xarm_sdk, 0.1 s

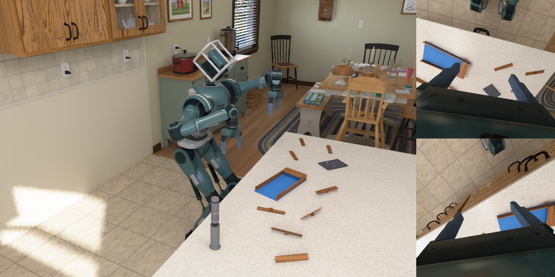R 335 -346 208, 0 0 -100, 32 95 0, 106. L 443 2 338, 0 0 -100, 0 100 0, 110. Base. Camera 1048 -1898 985, -44 81 -39, 88 48 0
right.set_servo_cartesian([335.3, -345.5, 208.1, -180.0, -0.1, 161.2])
right.set_gripper_position(819)
left.set_servo_cartesian([443.3, 2.4, 338.2, -179.9, -0.1, 180.0])
left.set_gripper_position(850)
base.move(0.0, 0.0, 0.0)

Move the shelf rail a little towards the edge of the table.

right.set_servo_cartesian([362.8, -325.8, 193.1, -180.0, -0.1, 149.7])
right.set_gripper_position(718)
left.set_servo_cartesian([443.4, 2.5, 338.3, -179.9, -0.2, 180.0])
